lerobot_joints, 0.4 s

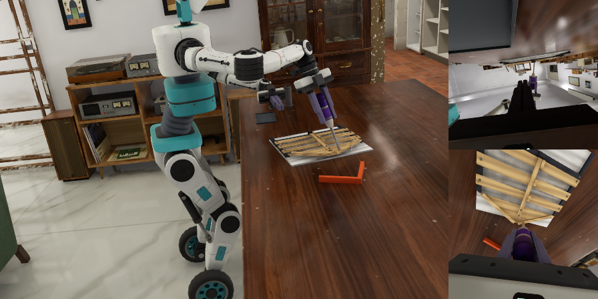R joints 85 69 -88 110 -114 90 -58, 477 -413 144, 22 -28 -93, 97 20 16, 35. L joints 36 37 -61 84 -39 51 -101, 429 -18 90, -4 -99 -13, 100 -4 0, 2. Torso joints 343. Base. Camera -128 -1794 663, 14 92 -37, 97 -20 -13
{"right_j1.pos": 84.7, "right_j2.pos": 68.5, "right_j3.pos": -87.5, "right_j4.pos": 109.8, "right_j5.pos": -113.5, "right_j6.pos": 89.8, "right_j7.pos": -58.3, "right_grip.pos": 28, "left_j1.pos": 35.5, "left_j2.pos": 36.9, "left_j3.pos": -61.5, "left_j4.pos": 83.6, "left_j5.pos": -39.2, "left_j6.pos": 51.1, "left_j7.pos": -100.7, "left_grip.pos": 1, "t1.pos": 343.0, "forward.pos": 0.0, "left.pos": 0.0, "turn_left.pos": 0.0}

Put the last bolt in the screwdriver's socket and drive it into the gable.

{"right_j1.pos": 88.3, "right_j2.pos": 64.7, "right_j3.pos": -84.3, "right_j4.pos": 109.5, "right_j5.pos": -108.6, "right_j6.pos": 98.0, "right_j7.pos": -52.2, "right_grip.pos": 0, "left_j1.pos": 35.5, "left_j2.pos": 36.9, "left_j3.pos": -61.5, "left_j4.pos": 83.5, "left_j5.pos": -39.1, "left_j6.pos": 51.2, "left_j7.pos": -100.7, "left_grip.pos": 0, "t1.pos": 343.3, "forward.pos": 0.0, "left.pos": 0.0, "turn_left.pos": 0.0}
